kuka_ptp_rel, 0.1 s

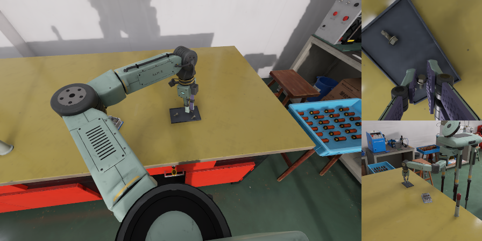R joints -42 97 88 101 -103 -88 63, 715 -100 40, -5 -9 -99, 84 -54 0, 14. Torso joints 575. Base. Camera 232 -8 539, 63 -7 -77, -11 -99 0

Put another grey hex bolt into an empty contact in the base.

PTP_REL {A1 -0.19, A2 1.13, A3 -0.37, A4 0.93, A5 0.59, A6 -0.54, A7 -0.83}
GRIP(8.5)
